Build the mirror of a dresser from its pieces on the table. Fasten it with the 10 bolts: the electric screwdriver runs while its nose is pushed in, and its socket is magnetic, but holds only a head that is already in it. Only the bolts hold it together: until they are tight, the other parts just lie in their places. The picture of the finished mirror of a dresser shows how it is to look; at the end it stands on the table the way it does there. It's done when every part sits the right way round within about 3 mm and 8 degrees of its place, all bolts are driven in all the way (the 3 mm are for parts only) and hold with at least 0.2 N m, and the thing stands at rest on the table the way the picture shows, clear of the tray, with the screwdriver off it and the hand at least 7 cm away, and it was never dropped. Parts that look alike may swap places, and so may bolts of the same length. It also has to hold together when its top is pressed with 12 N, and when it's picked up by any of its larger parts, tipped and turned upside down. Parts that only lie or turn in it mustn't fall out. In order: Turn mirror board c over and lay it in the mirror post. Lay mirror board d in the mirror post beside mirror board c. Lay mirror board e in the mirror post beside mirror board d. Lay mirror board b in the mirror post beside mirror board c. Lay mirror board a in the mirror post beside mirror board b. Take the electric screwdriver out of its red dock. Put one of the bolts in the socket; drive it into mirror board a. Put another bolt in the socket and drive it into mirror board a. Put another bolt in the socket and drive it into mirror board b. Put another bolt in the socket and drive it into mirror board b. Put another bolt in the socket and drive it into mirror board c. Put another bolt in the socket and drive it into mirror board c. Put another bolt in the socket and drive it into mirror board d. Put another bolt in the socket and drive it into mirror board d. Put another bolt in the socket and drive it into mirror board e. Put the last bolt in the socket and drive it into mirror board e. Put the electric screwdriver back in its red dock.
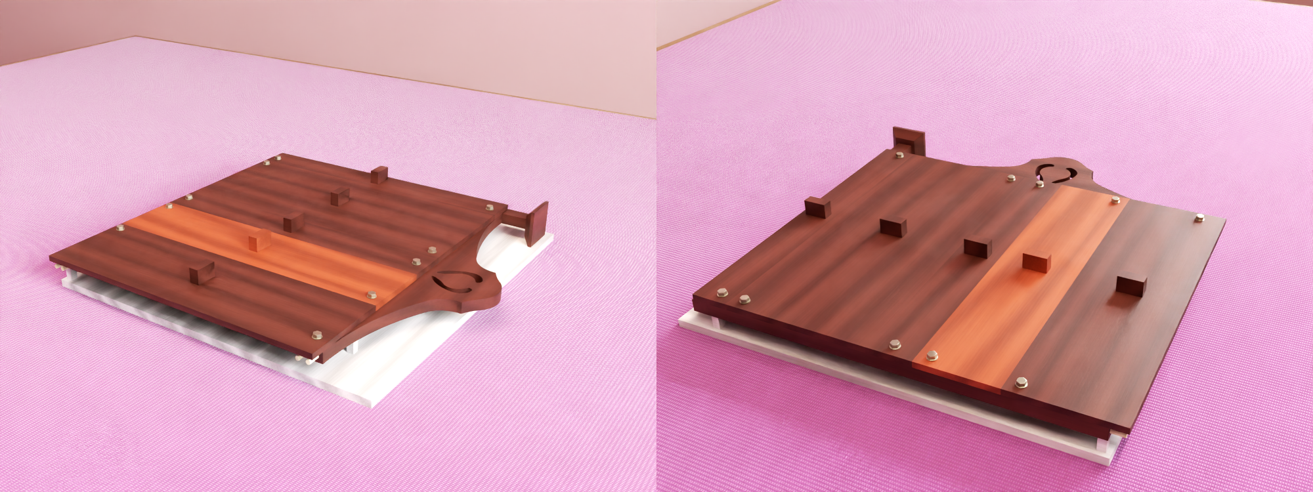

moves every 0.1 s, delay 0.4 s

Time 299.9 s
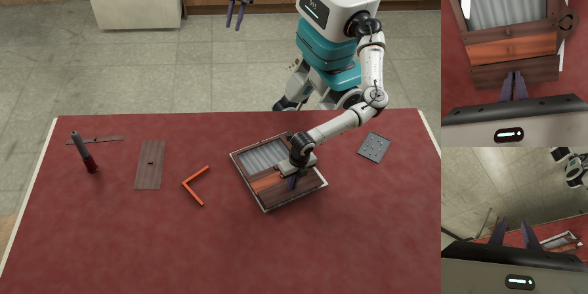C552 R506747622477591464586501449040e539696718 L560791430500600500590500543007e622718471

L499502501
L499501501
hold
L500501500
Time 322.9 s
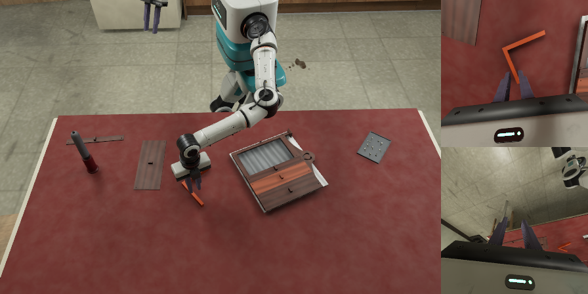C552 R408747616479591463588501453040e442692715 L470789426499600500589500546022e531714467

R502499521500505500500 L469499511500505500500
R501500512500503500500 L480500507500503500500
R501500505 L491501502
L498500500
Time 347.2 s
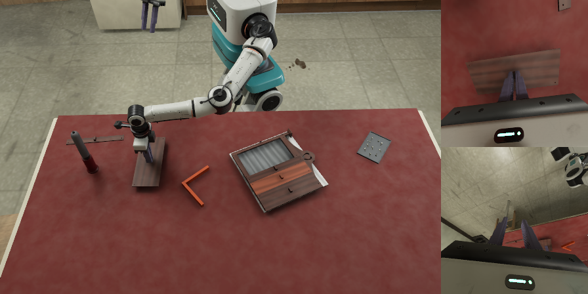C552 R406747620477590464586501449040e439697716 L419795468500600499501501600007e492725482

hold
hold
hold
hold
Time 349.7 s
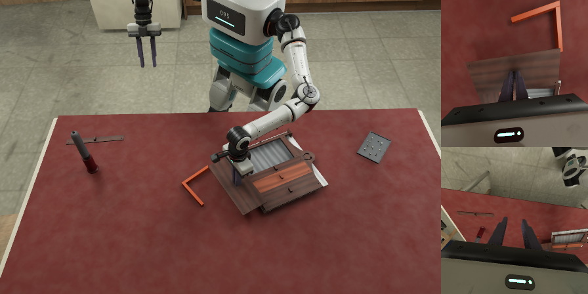C552 R417747552502590457600501507040e394693655 L513787434500600499445500583007e567722480

R499500501 L500500501 B500500577
R498500502 L497499499 B500500574
R496500503500501500500 L493499498501501499500 B500500570
R495500504500502500500 L491500497501502499500 B500500566
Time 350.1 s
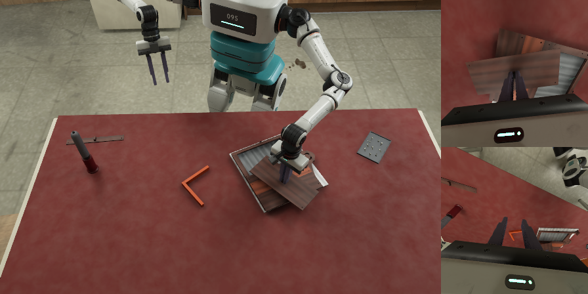C552 R432747530511591459596501529040e385693620 L552787437500600499427501568007e599722496

R494500505 L490500496500502500500 B500500560
R493500505500502500500 L489499494499502500500 B500500554
R492500505500503500500 L486499493499502500500 B500500548
R491500506500503500500 L485500492500503500500 B500500541
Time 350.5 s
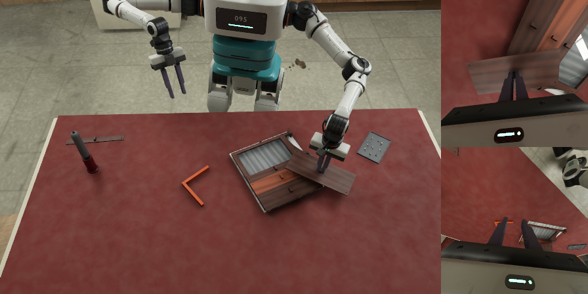C552 R450747512520591463587501550040e384693590 L589787448500600500413500550007e620722516

R489500506500503499500 L485500491500503500500 B500500533
R488500507500503499500 L484499490500503499500 B500500525
R487500507500503500500 L483499489500504499500 B500500517
R487500507500504500500 L481500489500504500500 B500500508
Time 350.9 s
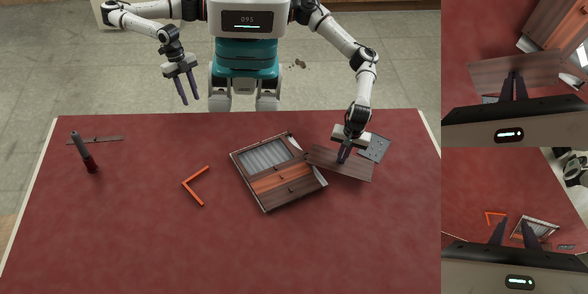C552 R465747502525591466578501562040e387694570 L611787460500600499407500537007e630722531

R487500507500504500500 L481500489500503500500
R489500506500503500500 L485499490499503500500
R493500504 L490499494499502500500
R497500502 L496500497
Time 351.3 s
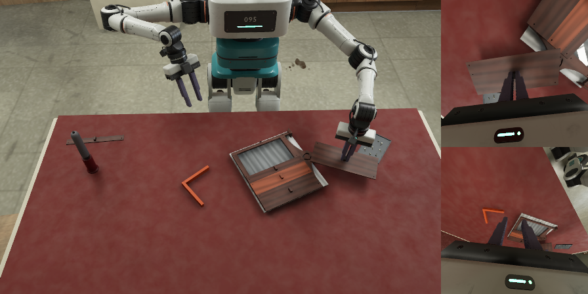C552 R467747501526590467577501564040e388696565 L614787461501600500406501535007e630722535

L499500499
R500500500500501500500
hold
R500500500
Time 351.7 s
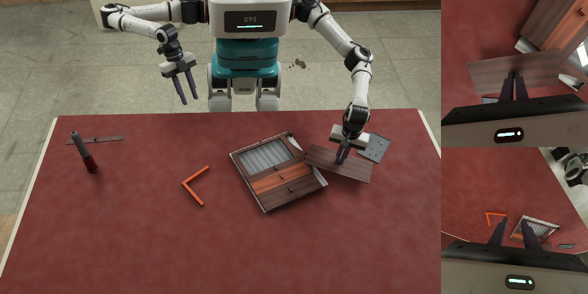C552 R463747503525590465579501561040e386697570 L608787458501600499408501539007e625722531

R499500500 L499500500
hold
R500500500 L500500500
R501500500
hold
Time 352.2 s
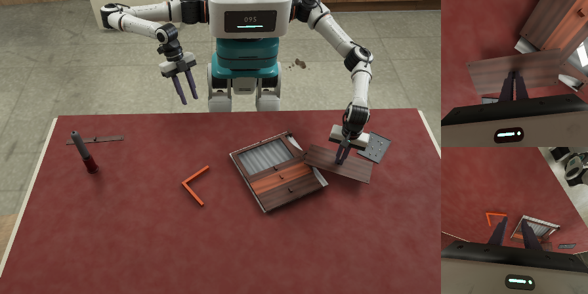C552 R463747503525590465580501560040e386697570 L608787458500600499408501539007e625722531

hold
hold
hold
hold
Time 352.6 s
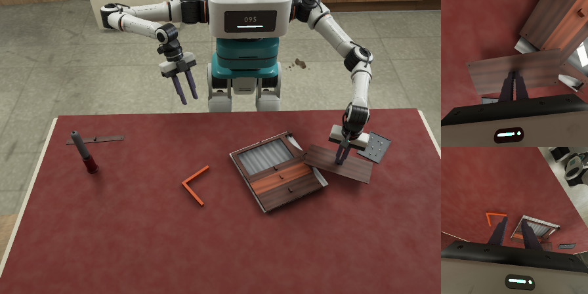C552 R463747503525590465580501560040e386698570 L608787458500600499408501539007e625722531

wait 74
L497499501500504500500
L492499502500508500500
L485500504500514500500
L479500505500521500500
L474499506500525500500
L470499506501528500500
L469500506501530501500
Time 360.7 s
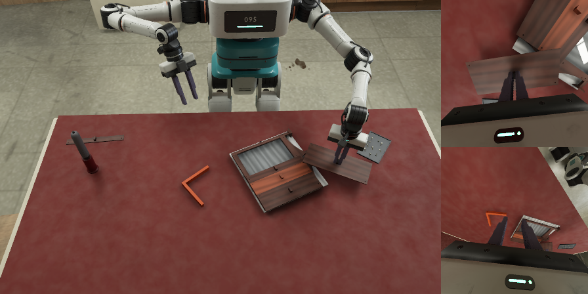C552 R463747503525590465580501560040e386697570 L606787458500600499410501544007e625722531

L469500506500530501500
L469500506500529500500
L469500506500529500500
L469500507500529501500
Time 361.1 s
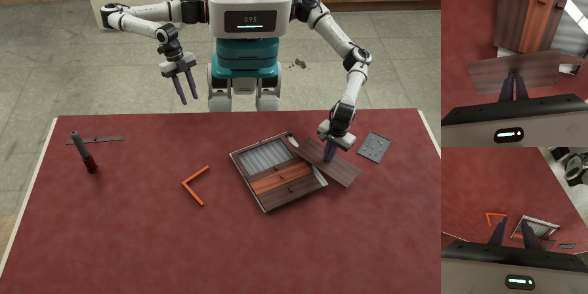C552 R463747503525590465580501560040e386697570 L595787461501600499432501574007e623722530

L469500507500529501500
L470500507500529500500
L470500507500529500500
L469499507500530500500
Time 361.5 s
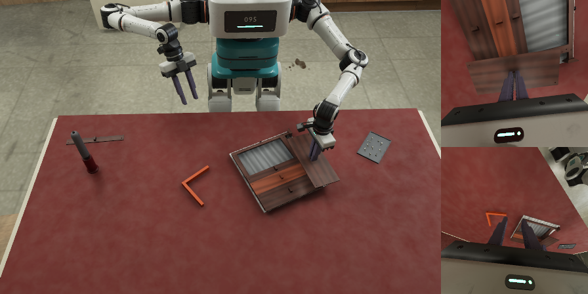C552 R463747503525590465580501560040e386697570 L582787463500600499472501596007e620723527

L469499507500530500500
L469500506500529500500
L469500506500529500500
L470500506500529500500
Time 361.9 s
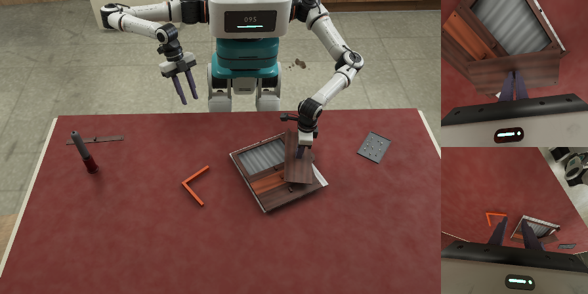C552 R463747503525590465580501560040e386697570 L570787466499600499512501599007e615723525

L470500507500529500500
L472501506500527500500
L476502505500524500500
L484505504500516500500
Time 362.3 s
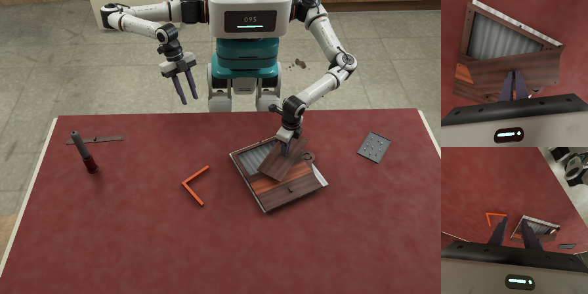C552 R463747503525590465580501560040e386697570 L556787468500600500555501584007e607722522

L492509502500508500500
L497507500
L499503500
L500500500
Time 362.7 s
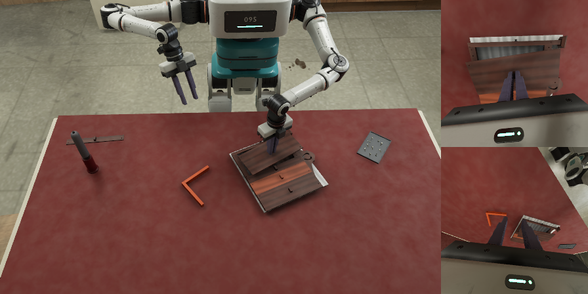C552 R463747503525590465580501560040e386697570 L543788471500600500585500553007e600721519

hold
hold
hold
hold
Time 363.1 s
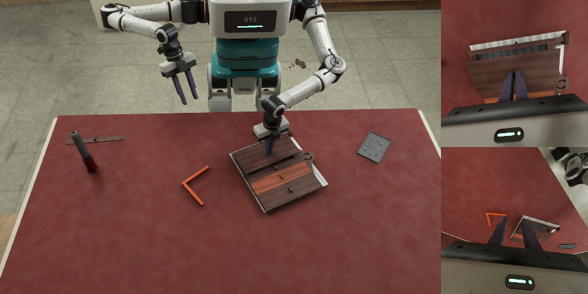C552 R463747503525590465580501560040e386697570 L540791471500600500590500543007e598722519

L500500500500501500500
hold
L500500500500500500500
hold
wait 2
